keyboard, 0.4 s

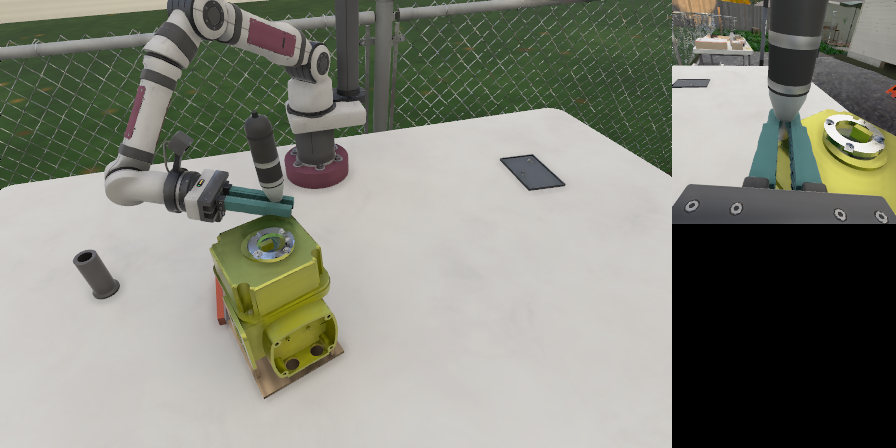R -91 352 452, 98 14 -10, -10 0 -99, 10. Camera 561, -2 65 76, 100 4 0

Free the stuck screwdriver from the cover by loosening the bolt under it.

> x9
